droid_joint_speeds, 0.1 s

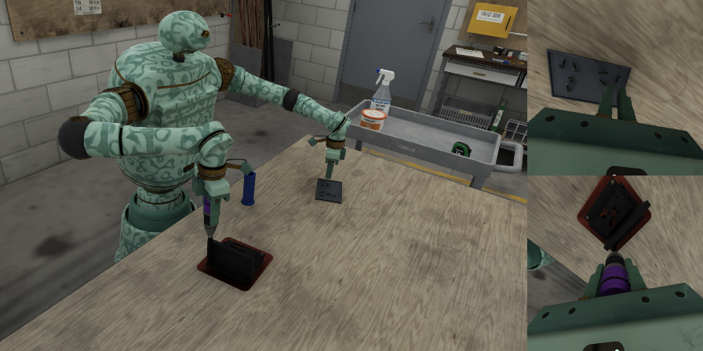R joints 119 58 -101 101 134 -111 16, 521 -323 177, 0 -1 -100, 88 -48 1, 35. L joints 78 44 -64 81 109 -116 92, 589 308 43, 0 0 -100, -37 93 0, 10. Torso joints 217. Base. Camera 1030 -970 784, -43 75 -50, 84 53 9

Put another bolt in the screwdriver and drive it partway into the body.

[0.00, 0.00, 0.00, 0.00, 0.00, 0.00, 0.00, 0.77, 0.00, 0.00, 0.00, 0.00, 0.00, 0.00, 0.00, 0.91, 0.000, 0.000, 0.000, 0.00]
